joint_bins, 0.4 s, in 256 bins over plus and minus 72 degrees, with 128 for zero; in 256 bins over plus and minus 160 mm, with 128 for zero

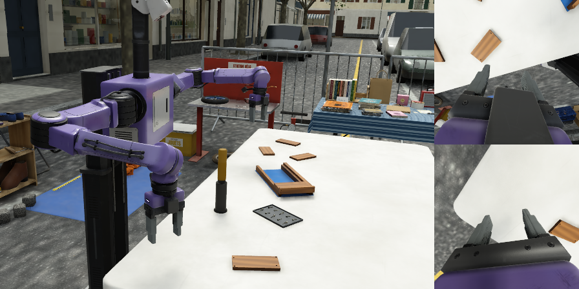R joints 91 112 81 112 57 99 -167, 320 -548 848, 0 0 -100, 68 74 0, 66. L joints 133 84 51 95 56 116 113, 455 507 949, -1 0 -100, -61 -79 0, 71. Torso joints 692. Base. Camera 635 -1515 1392, -18 94 -28, 98 19 3

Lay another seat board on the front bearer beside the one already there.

128 128 128 128 128 128 128 179 107 113 123 97 154 98 81 192 128 128 128 128
